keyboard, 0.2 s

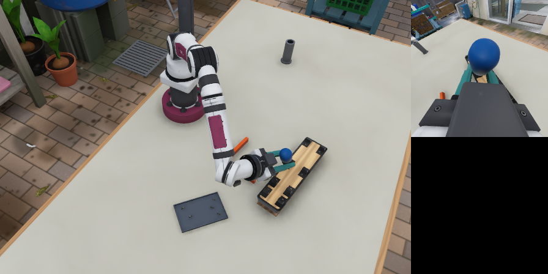R 243 844 604, 76 44 48, 37 31 -87, 29. Camera 1764, 0 78 63, 100 -1 0

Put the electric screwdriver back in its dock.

> a1 s1 i1 l1 x29
